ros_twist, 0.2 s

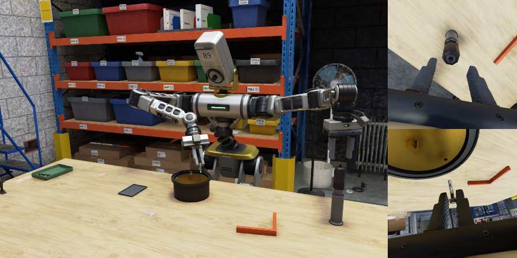R 452 49 154, 54 44 -72, -61 79 2, 13. L 460 573 250, 0 0 -100, 50 -86 0, 50. Base. Camera 1634 596 602, -88 -42 -23, -43 90 -3

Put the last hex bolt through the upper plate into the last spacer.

right_twist: {linear: {x: 0.002, y: 0.010, z: -0.096}, angular: {x: 0.01, y: -0.03, z: 0.02}}
right_gripper: {position: 0.000}
left_twist: {linear: {x: 0.000, y: 0.000, z: 0.000}, angular: {x: 0.00, y: 0.00, z: 0.00}}
left_gripper: {position: 0.050}
cmd_vel: {linear: {x: 0.000, y: 0.000}, angular: {z: 0.00}}
